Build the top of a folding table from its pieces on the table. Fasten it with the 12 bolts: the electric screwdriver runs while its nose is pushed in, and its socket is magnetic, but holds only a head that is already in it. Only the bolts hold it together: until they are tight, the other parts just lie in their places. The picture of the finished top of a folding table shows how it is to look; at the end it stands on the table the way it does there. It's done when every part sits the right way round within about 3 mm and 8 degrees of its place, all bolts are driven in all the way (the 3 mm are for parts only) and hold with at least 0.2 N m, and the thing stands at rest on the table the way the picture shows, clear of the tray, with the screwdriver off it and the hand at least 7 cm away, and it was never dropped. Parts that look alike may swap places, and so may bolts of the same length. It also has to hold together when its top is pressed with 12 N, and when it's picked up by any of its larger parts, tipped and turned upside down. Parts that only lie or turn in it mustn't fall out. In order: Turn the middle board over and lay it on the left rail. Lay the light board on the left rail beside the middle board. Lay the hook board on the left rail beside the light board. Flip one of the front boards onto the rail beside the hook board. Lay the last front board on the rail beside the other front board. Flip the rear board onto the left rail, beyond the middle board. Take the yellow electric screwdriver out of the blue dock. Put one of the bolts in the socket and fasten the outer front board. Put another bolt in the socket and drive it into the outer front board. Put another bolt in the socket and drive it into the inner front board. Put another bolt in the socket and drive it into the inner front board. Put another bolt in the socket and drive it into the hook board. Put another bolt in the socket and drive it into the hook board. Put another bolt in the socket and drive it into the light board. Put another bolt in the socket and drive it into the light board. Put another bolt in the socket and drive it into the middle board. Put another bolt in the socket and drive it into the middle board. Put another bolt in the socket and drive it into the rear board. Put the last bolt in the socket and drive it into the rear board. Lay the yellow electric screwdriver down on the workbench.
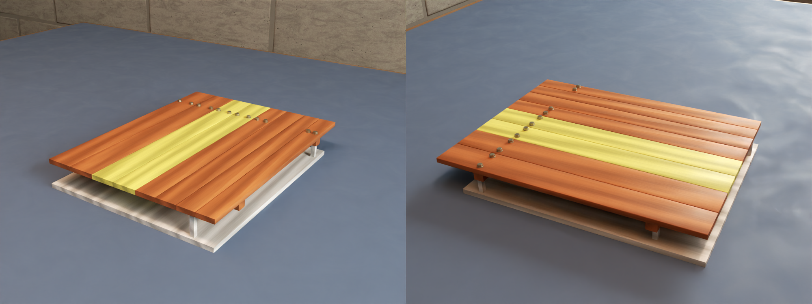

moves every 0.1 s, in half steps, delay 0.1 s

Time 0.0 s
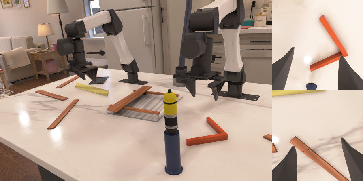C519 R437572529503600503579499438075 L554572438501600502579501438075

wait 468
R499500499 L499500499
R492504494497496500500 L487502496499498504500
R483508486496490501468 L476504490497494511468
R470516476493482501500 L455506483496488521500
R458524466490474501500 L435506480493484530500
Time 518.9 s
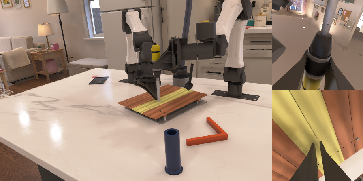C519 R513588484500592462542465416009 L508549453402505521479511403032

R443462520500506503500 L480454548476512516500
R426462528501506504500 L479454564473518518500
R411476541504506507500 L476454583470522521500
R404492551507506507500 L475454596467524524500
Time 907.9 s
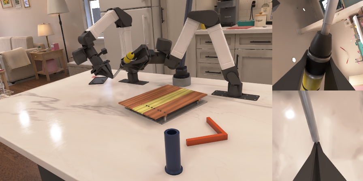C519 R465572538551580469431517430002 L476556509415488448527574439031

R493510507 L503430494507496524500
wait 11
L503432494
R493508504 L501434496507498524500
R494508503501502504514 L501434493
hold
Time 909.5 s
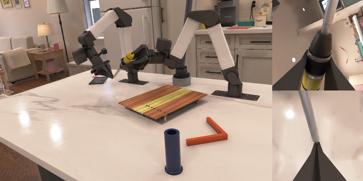C519 R465572538551580470431517430002 L476556509415489448528574439031

R494506506503500503500 L501436496
R496504504 L501436496
hold
hold
hold
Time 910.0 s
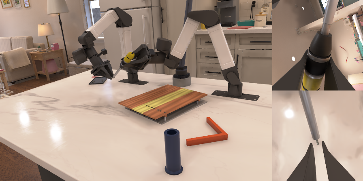C519 R465573539550581470430517430016 L476556509416488448528574439031

hold
hold
hold
hold
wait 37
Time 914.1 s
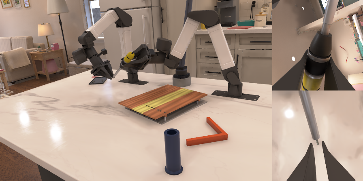C519 R465573539550581470430517430016 L476556509416488447528574439031

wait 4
R494504503 L501438499
R492502506 L503436497
R490498507 L504436493
R493492504500496503500 L507434490506502520500
R496486499501490507500 L510432484500506517500
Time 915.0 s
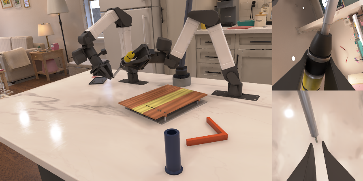C519 R464573539550581470430517431016 L476555509416488447527575439031

R500480489501482513500 L513426476494510514500
R508478475503472517500 L516422467487516510500
R518480462501464521495 L517418460479522507500
R528490449501458527500 L521414453469530503500
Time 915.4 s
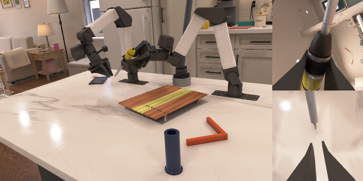C519 R464569537546585476437512423016 L478551504413488453526569433031

R537502438500456531500 L527416450463534500500
R545518426499454533500 L530424448459538499500
R552532422496456533500 L530434448456542499500
R556542421492458531500 L531444446453544499500
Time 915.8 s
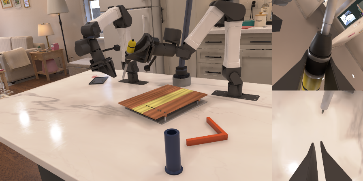C519 R471569525534593488462502407011 L482546494403490477516548413031

R559542424489462528503 L532450448455544500500
R566540425487464527500 L530452445458544503500
R568538432487468524496 L524454445463542509500
R564538442489472520500 L518458448467538513500
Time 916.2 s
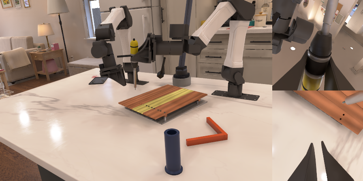C519 R483578510517598488490490401014 L489548483400502509491523403031

R554536455490478516500 L511470455472530514500
R541534467493484513500 L508480463477522514500
R527532479496490510500 L504486473483516514500
R513532493500494506500 L500482483
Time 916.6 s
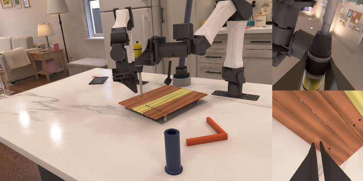C519 R493584501508598484508483402009 L493550475405505530471510405031

R503532503504498504500 L494474489
R499530510506500503500
R497526511508500503500
R497530514510500504500
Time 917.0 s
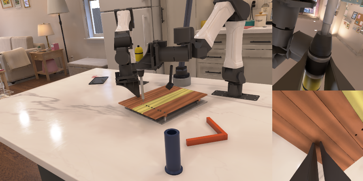C519 R495588500506599484510483402009 L493553473406506533467509406031

R494536517513500504500
R494538520
R496540521
hold
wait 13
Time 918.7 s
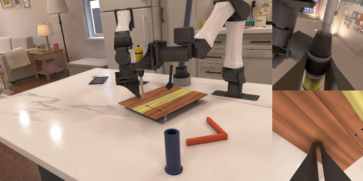C519 R495589500506599484510483402009 L493553473406506533467509406031

hold
hold
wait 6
L496466496
L496470496
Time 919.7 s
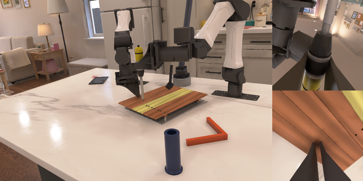C519 R495589500506599484510483402009 L493553473406506533467509406031

L494474494
L494476494
L494476492
L494476494
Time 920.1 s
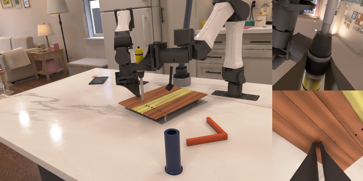C519 R495589500506599484510483402009 L493554473406505533467509406031

hold
hold
hold
hold
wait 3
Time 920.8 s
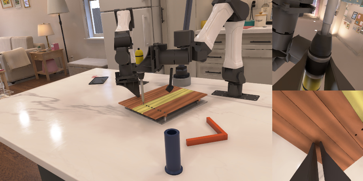C519 R495589500506599484510483402009 L493555473406506533467509406031

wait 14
L493466496
hold
L496468493
L497470494
L494474497492500511500
